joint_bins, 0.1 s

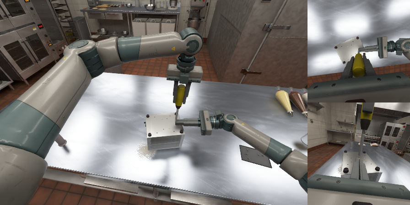R joints 45 39 -65 84 -38 50 -94, 599 -47 179, -1 98 -17, 100 0 0, 2. L joints 93 11 -84 89 -88 96 79, 599 -36 341, 0 0 -100, 0 -100 0, 33. Torso joints 786. Camera 139 11 755, 71 11 -69, 15 -99 0

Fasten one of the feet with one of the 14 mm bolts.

128 128 128 128 128 128 128 0 128 128 128 127 128 128 128 45 128
